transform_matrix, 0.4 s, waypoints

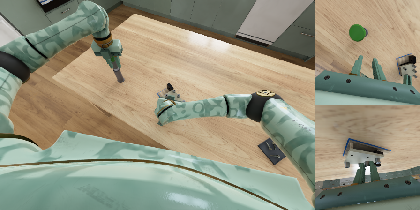R 440 -4 66, 70 -7 -71, 7 100 -2, 15. L 510 301 191, 0 0 -100, 19 -98 0, 29. Base. Camera 125 12 603, 45 9 -89, 19 -98 0
right matrix: -0.713 0.074 0.697 0.440 0.037 0.997 -0.068 -0.004 -0.700 -0.023 -0.714 0.066; gripper: 0.015
left matrix: 0.982 0.191 0.003 0.510 0.191 -0.982 -0.002 0.301 0.002 0.003 -1.000 0.191; gripper: 0.029
base: 0.000 0.000 0.000

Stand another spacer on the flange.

right matrix: -0.708 0.071 0.703 0.441 0.035 0.997 -0.066 -0.002 -0.705 -0.022 -0.708 0.058; gripper: 0.000
